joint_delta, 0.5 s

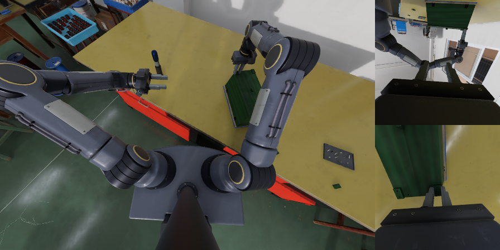R joints -5 53 -16 55 -8 72 -11, 625 -261 910, 0 0 -100, -16 99 0, 17. L joints 44 39 31 104 49 76 46, 430 129 1017, 0 -100 -1, 100 0 0, 43. Torso joints 480. Base. Camera 31 4 1470, 39 2 -92, 5 -100 0

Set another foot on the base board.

R499499500500500502501510 L500500500500500500499500 B500500500
